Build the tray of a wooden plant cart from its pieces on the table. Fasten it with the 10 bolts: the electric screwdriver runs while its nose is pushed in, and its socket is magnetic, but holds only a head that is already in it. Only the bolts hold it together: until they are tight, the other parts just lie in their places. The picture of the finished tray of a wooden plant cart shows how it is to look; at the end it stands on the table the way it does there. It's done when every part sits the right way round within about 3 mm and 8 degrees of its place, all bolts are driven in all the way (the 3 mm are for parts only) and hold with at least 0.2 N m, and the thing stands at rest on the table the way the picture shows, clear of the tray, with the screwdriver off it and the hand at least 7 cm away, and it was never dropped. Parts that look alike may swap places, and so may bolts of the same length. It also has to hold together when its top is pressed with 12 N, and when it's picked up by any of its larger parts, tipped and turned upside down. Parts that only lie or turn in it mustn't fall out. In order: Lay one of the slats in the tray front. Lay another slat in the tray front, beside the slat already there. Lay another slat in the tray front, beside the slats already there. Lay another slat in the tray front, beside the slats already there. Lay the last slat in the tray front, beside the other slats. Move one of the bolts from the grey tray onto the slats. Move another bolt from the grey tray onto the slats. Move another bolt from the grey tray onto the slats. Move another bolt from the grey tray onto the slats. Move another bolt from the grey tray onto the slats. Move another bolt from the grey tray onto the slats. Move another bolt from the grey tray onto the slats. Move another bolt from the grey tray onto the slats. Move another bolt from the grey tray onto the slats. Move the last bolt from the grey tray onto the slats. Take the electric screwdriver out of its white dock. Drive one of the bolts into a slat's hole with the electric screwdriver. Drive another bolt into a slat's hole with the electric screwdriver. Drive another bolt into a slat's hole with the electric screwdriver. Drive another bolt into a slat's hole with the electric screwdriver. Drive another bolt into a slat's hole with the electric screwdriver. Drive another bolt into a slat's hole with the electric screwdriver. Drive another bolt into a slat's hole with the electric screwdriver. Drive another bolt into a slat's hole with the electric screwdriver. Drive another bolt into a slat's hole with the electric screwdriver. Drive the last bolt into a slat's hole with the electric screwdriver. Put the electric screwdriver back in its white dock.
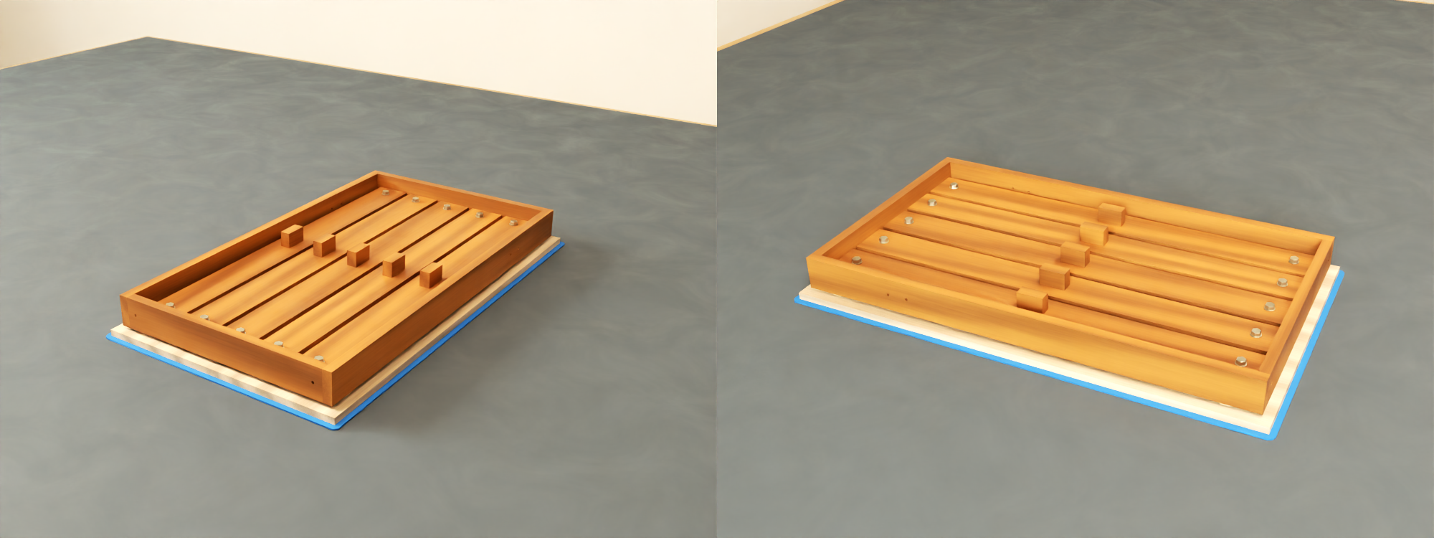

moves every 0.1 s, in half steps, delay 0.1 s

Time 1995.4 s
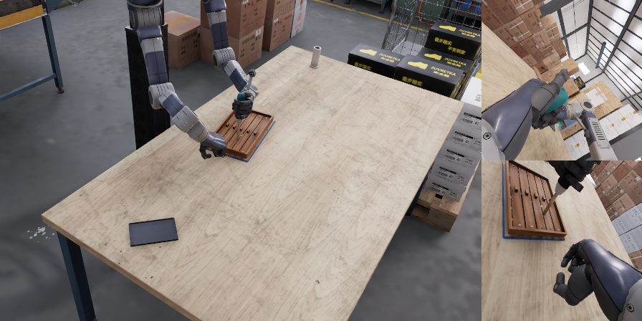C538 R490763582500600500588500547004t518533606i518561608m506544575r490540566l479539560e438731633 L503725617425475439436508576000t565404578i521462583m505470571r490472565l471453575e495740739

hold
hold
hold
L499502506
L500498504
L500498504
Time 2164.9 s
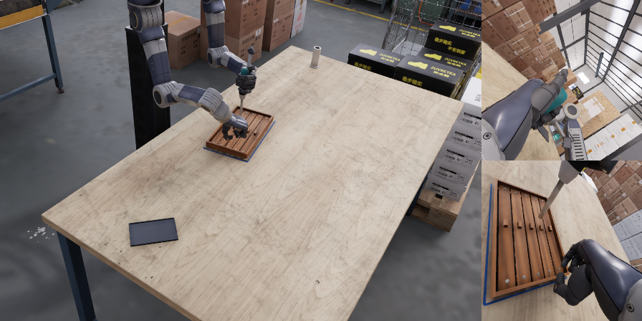C538 R511760611500600500588500547004t518533606i518561608m506544575r490540566l479539560e441737646 L507707635431472433428513569000t566404578i521463581m505471569r489473564l471455574e488744752

R549506578 L537494581500494500500
R543508568 L536498579500494500500
R532506551 L536500579499494498500
R520504532 L534502580499494498500
R510502515 L531506575499494498500
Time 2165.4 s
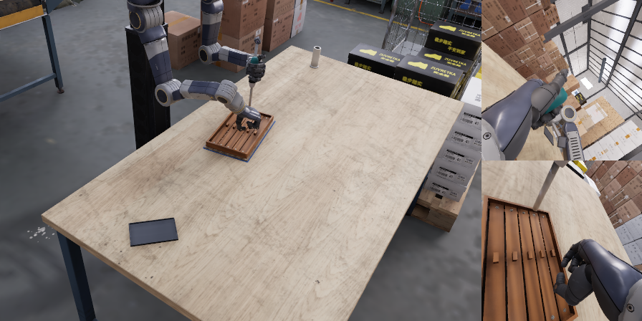C538 R523762628500600500588500547004t518533606i518561608m506544575r490540566l479539560e443738653 L517706656436472429424513564000t566404578i521463581m505471569r489473564l471455574e478745762

L528508567500496500500
L522508553500496500500
L514506536
L507502519
hold
